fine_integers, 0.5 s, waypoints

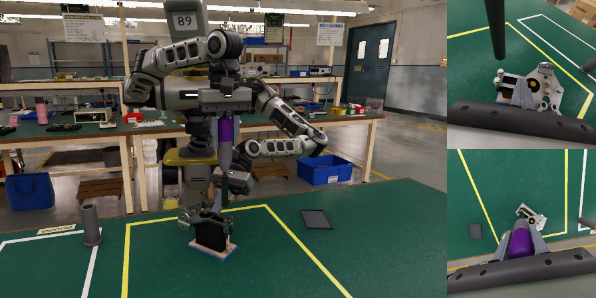R 531 57 1064, -1 0 -100, 17 -98 0, 36. L 479 40 863, 62 -51 -59, -64 -76 -1, 0. Base. Camera 1174 -16 1234, -95 10 -28, 11 99 -1
53099,5659,106440,-31290,-2738,147,3591,47887,3954,86330,24065,-8842,12183,0,0,0,0

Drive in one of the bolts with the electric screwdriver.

53266,6080,103472,-31288,-2721,81,2591,47789,4042,85451,24261,-8861,11915,0,-1,-3,2
